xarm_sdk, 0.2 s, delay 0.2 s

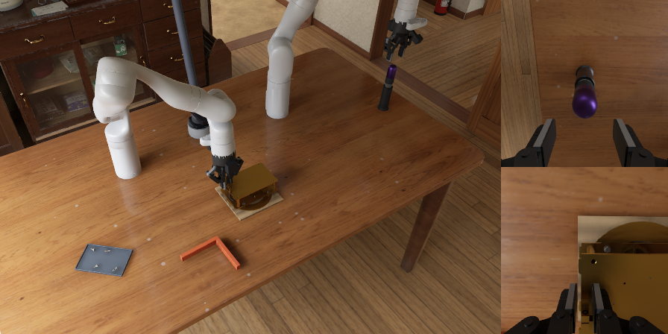R 382 -101 95, 0 3 -100, -1 100 3, 14. L 269 730 257, 0 0 -100, 0 -100 0, 55. Camera 1343 -610 1194, -61 39 -69, 53 85 0
right.set_servo_cartesian([381.8, -100.8, 95.2, 178.5, 0.2, -179.3])
right.set_gripper_position(141)
left.set_servo_cartesian([269.2, 730.3, 256.5, 180.0, 0.2, 0.0])
left.set_gripper_position(551)

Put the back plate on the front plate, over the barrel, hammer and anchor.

right.set_servo_cartesian([383.3, -92.4, 125.9, 178.5, 0.3, -179.4])
